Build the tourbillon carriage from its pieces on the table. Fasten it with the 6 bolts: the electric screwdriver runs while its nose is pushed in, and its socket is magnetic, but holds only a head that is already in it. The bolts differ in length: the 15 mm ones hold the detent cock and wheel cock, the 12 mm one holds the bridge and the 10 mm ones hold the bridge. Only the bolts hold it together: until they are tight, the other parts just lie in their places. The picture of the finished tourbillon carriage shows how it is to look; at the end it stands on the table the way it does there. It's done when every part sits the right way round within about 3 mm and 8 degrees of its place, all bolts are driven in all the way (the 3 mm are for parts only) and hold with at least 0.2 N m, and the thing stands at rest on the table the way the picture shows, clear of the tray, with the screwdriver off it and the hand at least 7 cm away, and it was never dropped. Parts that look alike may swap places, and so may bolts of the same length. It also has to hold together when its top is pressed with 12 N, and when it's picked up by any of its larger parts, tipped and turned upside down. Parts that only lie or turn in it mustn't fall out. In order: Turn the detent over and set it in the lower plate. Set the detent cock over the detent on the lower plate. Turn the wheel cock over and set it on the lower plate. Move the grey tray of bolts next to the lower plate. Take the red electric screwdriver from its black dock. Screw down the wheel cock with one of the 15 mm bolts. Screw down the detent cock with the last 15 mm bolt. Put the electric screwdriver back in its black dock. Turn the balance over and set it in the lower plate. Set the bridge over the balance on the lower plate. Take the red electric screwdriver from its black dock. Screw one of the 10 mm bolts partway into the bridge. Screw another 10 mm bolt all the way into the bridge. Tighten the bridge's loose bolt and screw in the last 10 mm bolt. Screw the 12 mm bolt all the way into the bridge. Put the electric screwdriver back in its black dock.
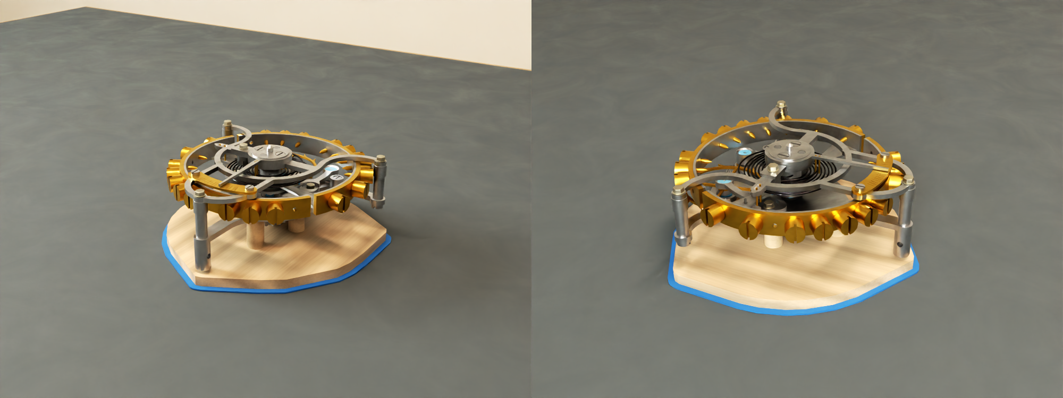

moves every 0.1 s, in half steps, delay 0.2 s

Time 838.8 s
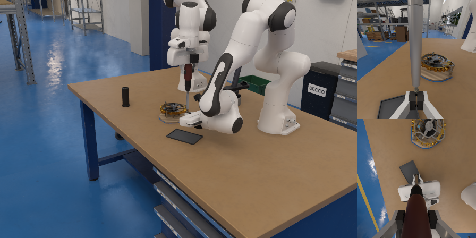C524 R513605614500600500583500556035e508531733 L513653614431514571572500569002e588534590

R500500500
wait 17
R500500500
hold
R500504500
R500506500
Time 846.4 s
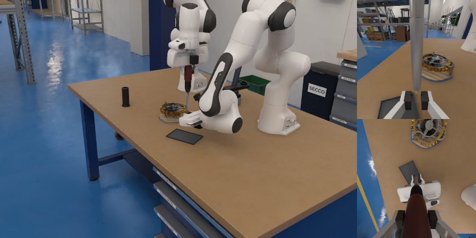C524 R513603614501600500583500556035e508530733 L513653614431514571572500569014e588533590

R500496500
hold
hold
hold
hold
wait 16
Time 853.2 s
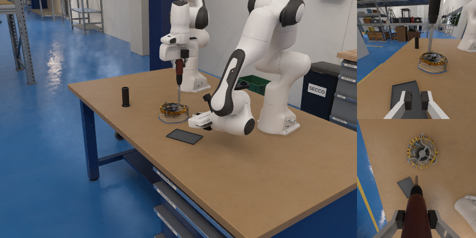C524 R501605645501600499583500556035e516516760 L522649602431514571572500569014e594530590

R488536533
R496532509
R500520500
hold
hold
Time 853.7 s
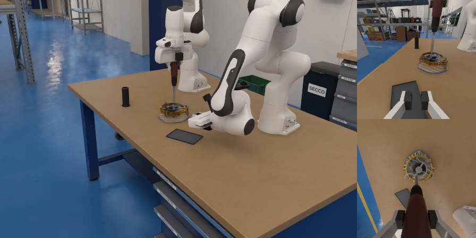C524 R497614656501600500583500556035e518515763 L522649602432514571572500569014e594530590

R500498498
hold
hold
hold
hold
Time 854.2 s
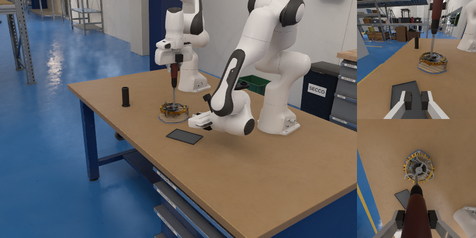C524 R497614655500600500583500556035e518515763 L522649602431514571572500569014e594530590

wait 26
R498504502
R497508505
R497508505
R498504500
R500504500
R500504500
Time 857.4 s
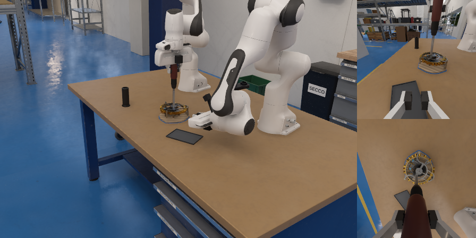C524 R497616656500600500583500556035e517515763 L522649602431514571572500569014e594530590

R500504500
hold
R500502500
hold
hold
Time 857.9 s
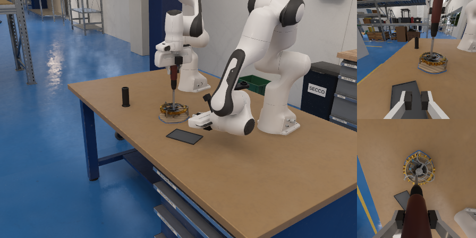C524 R497617656501600500583500556035e517515763 L522649602431514571572500569014e594530590

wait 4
R500502500
R500508500
R500514500
R500516500
R500518500
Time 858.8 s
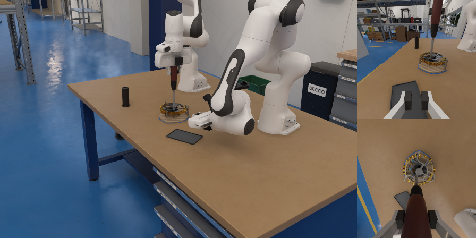C524 R497618656500600500583500556035e516516762 L522649602431514571572500569014e594530590

hold
R500512502
hold
hold
hold
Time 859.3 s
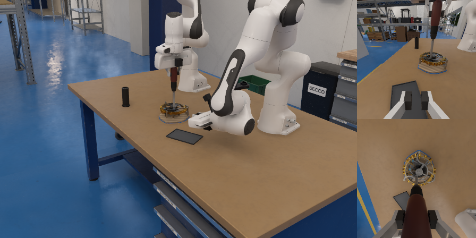C524 R497619656501600500583499556035e516516761 L522649602431514571572500569014e594530590

R500510502
hold
hold
hold
hold
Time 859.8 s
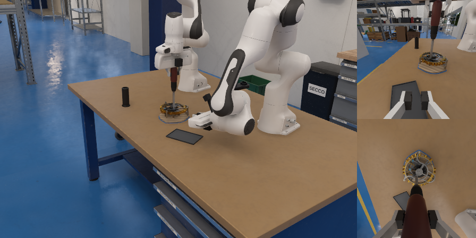C524 R497619656501600500583499556035e516516761 L522649602431514571572500569014e594530590

hold
R500510502
hold
hold
hold
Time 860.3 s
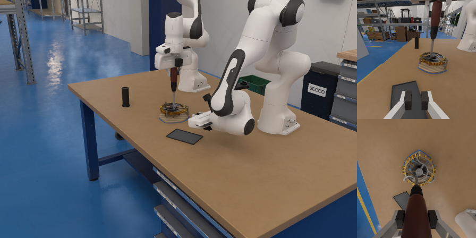C524 R497619656501600500583499556035e516516761 L522649602431514571572500569014e594530590

R500510502
hold
hold
hold
R500510502
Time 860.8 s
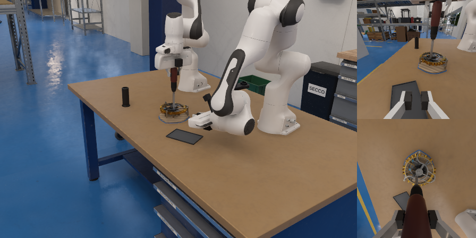C524 R497619656501600500583500556035e516516761 L522649602431514571572500569014e594530590

hold
hold
hold
R500510502
hold
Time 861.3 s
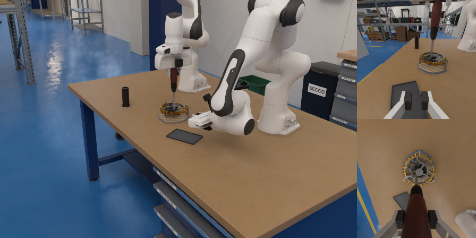C524 R497620656501600500583500556035e516516761 L522649602431514571572500569014e594530590

hold
R500510502
hold
hold
R500510502
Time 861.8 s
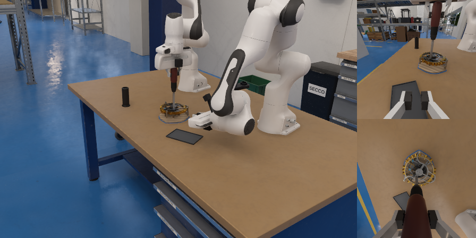C524 R497620656501600500583500556035e516516761 L522649602431514571572500569014e594530590

hold
hold
hold
R500510502
hold
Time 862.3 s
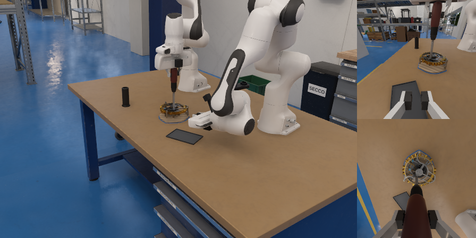C524 R497620656501600500583500556035e516516761 L522649602431514571572500569014e594530590

hold
R500510502
hold
hold
hold
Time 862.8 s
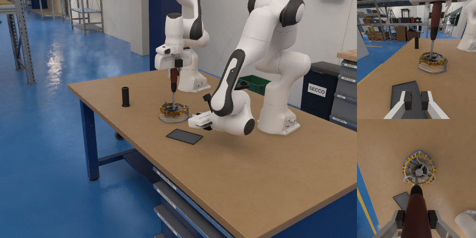C524 R497620656500600500582500557035e516516761 L522649602431514571572500569014e594530590

hold
hold
hold
hold
hold
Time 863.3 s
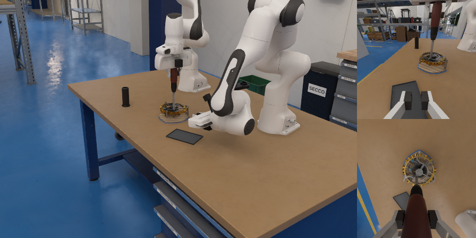C524 R497620656501600500583500556035e516516761 L522649602431514571572500569014e594530590

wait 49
R500506502
R500496502
R500486502
R498476502
R493460504
R482438510
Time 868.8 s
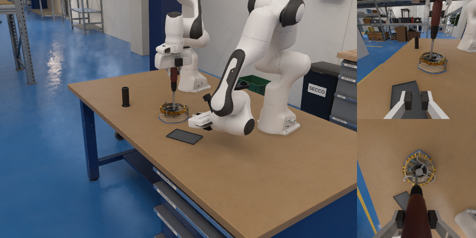C524 R497618656500600499583500556035e517515762 L522649602431514571572500569014e594530590

R462438524
R436454539
R416476551
R410484559
R408482561
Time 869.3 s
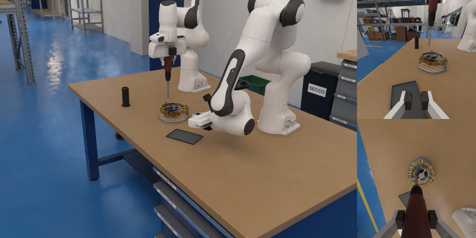C524 R484606663501600500583500556035e520514770 L522649602431514571572500569014e594530590

R408482561
R408482561
R408482559
R407482557
R408482559
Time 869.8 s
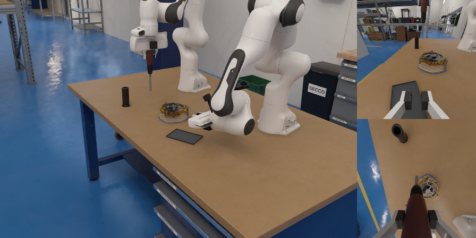C524 R461602679501600499583500556035e521513776 L522649602431514571572500569014e594530590

R408482561
R406480561
R410484559
R417496555
R436510545
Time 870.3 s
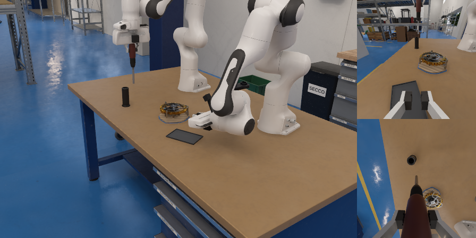C524 R436598695501600499583500556035e517513777 L522649602431514571572500569014e594530590

R464526523
R489528506
R502520500
hold
hold
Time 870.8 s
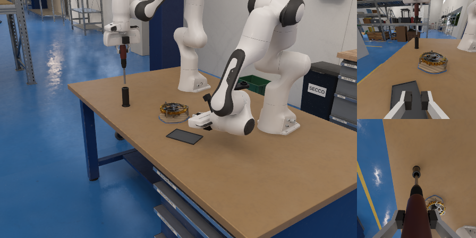C524 R428603701500600500583500556035e514513776 L522649602431514571572500569014e594530590

hold
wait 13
R500506498
R500516498
R500532498
R500540498
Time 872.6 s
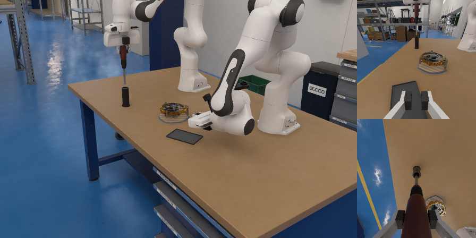C524 R428604700500600500583500556035e513514775 L522649602431514571572500569014e594530590

R500552500
R500558500
R500564502
R500562500
R500554500
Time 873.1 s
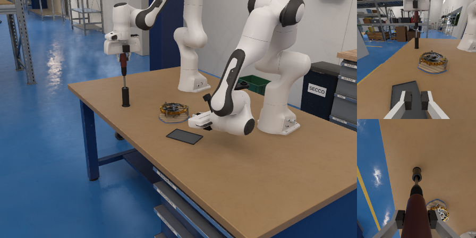C524 R428615700501600500583500556035e509514772 L522649602431514571572500569014e594530590

R500546500
R500534500
R502528502
R500520500
R500516500
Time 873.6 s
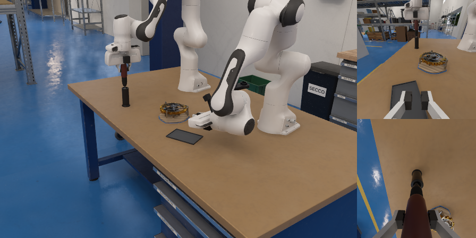C524 R428629700500600500583500556035e503516767 L522649602431514571572500569014e594530590

R500510500
R500508500
hold
R500504498500500500519
hold
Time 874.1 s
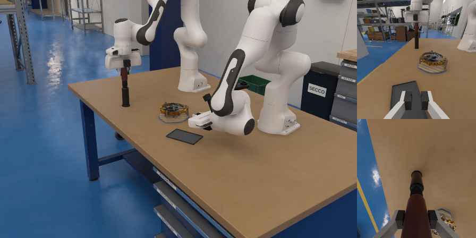C524 R428633700501600500583499556035e501517766 L522649602431514571572500569014e594530590

hold
hold
R500500502
hold
hold
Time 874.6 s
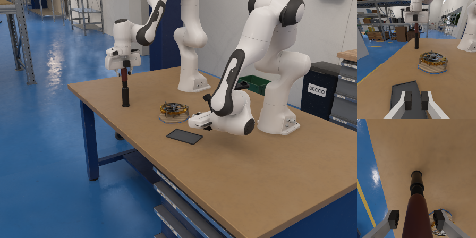C524 R428634700501600500583499556054e501517765 L522649602431514571572500569014e594530590

hold
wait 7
R500490498
R500476498
R500454498
R500434500
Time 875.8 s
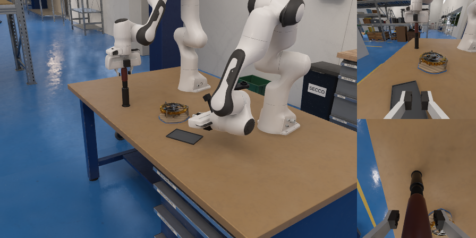C524 R428632700501600500583500556054e501517766 L522649602431514571572500569014e594530590

R493424504
R485426509
R480446512
R480466510
R485486507
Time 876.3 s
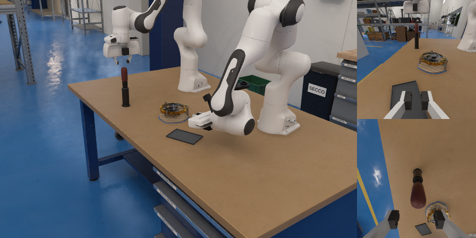C524 R425614701500600499583500556054e509514772 L522649602431514571572500569014e594530590

R493496504
hold
hold
hold
hold
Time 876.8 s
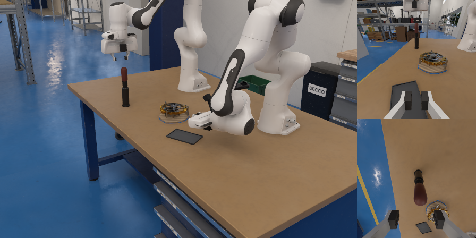C524 R423613702501600500583500556054e508514772 L522649602431514571572500569014e594530590

hold
hold
hold
hold
hold
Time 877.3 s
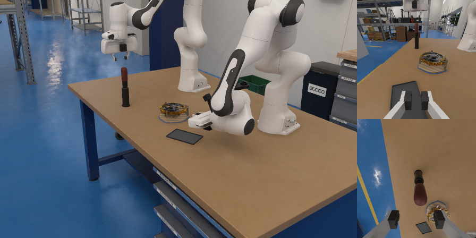C524 R423613702501600500583500556054e508514772 L522649602431514571572500569014e594530590

hold
hold
hold
hold
hold
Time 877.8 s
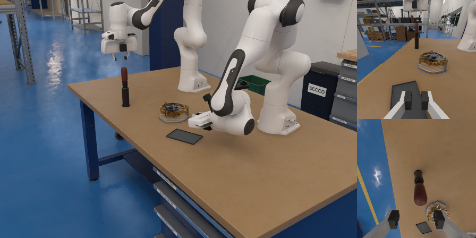C524 R423613702501600500583500556054e508514772 L522649602431514571572500569014e594530590

done
